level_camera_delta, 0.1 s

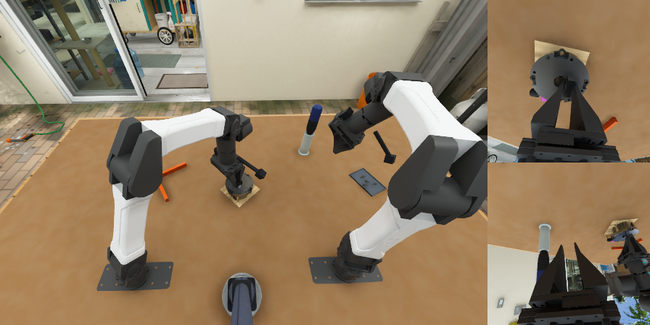R 308 461 462, -40 87 30, -61 0 -80, 21. L -25 570 405, -2 100 0, -71 -1 -70, 18. Camera 1403, 0 75 66, 100 0 0

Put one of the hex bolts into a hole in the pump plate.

R500500500500500500500 L500491501501500500508
